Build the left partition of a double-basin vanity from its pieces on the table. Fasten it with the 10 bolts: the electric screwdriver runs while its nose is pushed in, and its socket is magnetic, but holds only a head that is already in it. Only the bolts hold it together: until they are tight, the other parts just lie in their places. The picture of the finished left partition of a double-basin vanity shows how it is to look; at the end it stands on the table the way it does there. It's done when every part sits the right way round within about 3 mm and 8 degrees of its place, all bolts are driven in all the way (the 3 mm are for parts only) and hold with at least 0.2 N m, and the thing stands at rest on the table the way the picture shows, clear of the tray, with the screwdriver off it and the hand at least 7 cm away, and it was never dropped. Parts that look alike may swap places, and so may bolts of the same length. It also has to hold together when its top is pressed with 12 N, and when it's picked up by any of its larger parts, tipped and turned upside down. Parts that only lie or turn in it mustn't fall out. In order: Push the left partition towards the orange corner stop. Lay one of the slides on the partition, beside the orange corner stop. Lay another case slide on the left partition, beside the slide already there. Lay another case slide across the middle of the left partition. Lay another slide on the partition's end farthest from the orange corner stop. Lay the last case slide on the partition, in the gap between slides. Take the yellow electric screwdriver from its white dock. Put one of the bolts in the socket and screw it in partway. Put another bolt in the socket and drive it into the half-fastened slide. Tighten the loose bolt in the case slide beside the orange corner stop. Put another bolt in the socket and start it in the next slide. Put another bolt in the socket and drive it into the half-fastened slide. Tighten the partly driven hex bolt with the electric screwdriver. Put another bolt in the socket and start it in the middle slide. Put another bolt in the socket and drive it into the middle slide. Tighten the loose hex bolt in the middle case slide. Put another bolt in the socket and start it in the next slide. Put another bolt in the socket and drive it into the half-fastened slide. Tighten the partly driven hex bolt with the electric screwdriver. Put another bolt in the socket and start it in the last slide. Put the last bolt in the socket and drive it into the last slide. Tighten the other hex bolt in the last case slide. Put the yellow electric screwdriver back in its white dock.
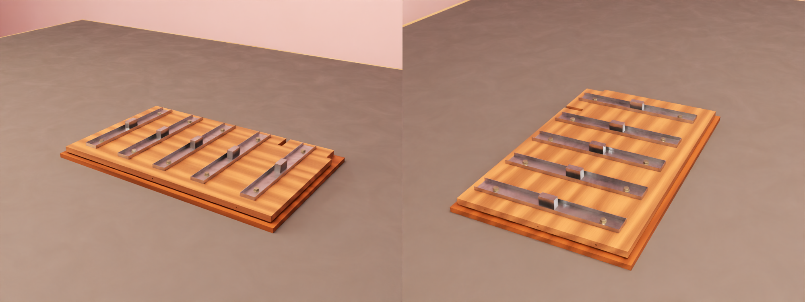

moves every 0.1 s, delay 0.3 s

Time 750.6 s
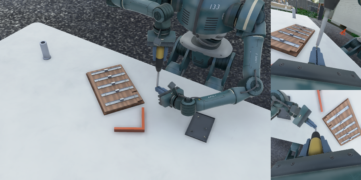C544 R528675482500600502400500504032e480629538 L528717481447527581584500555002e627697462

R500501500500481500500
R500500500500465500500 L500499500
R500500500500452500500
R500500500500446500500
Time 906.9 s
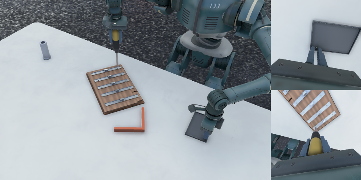C544 R477688536501600501400501504033e466644608 L577729419499600499553501585011e647666448

R500503500
R501503501
R501502501
R500502500
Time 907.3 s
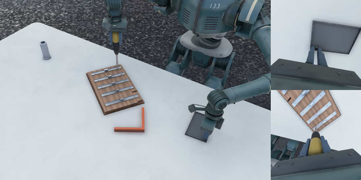C544 R477690535501600501400501504033e465645608 L577729419499600499553501585011e647666448

R499501500
hold
hold
hold
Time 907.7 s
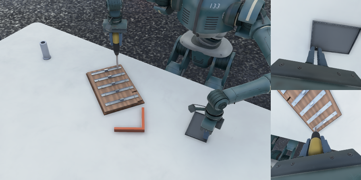C544 R477691535501600501400501504033e466645608 L577729419499600499553501585011e647666448

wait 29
R500500500 L499500501
R500502500 L497501502500501499500
R500503500 L497501502
R500505500 L498501501500501500500
R500505500
L500500500
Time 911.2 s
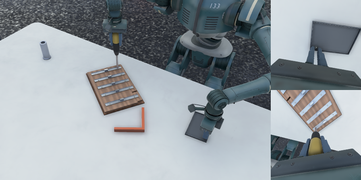C544 R477691536501600501400501504033e466645609 L577729420499600499553501585011e646666447

hold
hold
L499500500
L497501502500501500500
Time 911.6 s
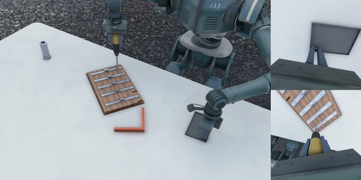C544 R477692535501600501400501504033e466645609 L576729420499600499554501584011e646666447

L496502502
L498502501
L500503500
L500504500
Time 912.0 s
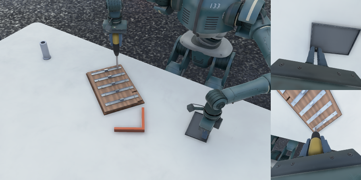C544 R477692535501600501400501504033e466645608 L576729420499600499554501584011e646666447

L500505500
L499505500
L499504500
L500502500
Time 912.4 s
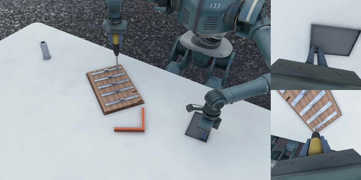C544 R477692535501600501400501504033e466645608 L576731421499600499555501584011e645667447

R500501500 L500501501
R500499500
R500498500 L500501500
L500501500
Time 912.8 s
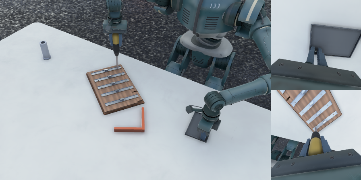C544 R477692535501600501400501504033e466645609 L575732421499600499555501584011e645668448

L500501500500500500496
hold
hold
hold
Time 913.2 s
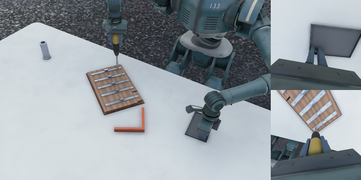C544 R477692536501600501400501504033e466645609 L575732421499600499555501584011e645668448

hold
hold
hold
hold
